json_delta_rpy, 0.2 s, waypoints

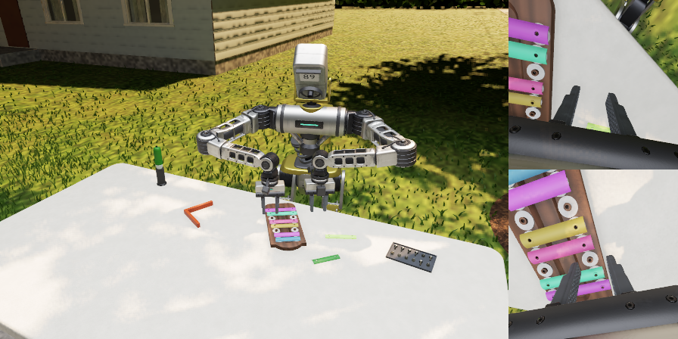R 384 -110 55, 2 2 -100, 26 -97 -2, 40. L 332 72 59, 1 1 -100, -27 96 1, 40. Base. Camera 1617 146 835, -87 -23 -43, -24 97 -2

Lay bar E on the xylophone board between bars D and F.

{"right": {"position": {"x": 15.1, "y": 49.1, "z": -3.0}, "rotation": {"roll": -0.5, "pitch": 0.5, "yaw": -1.0}}, "left": {"position": {"x": 20.0, "y": 49.0, "z": -1.0}, "rotation": {"roll": 0.0, "pitch": 0.0, "yaw": -1.5}}}
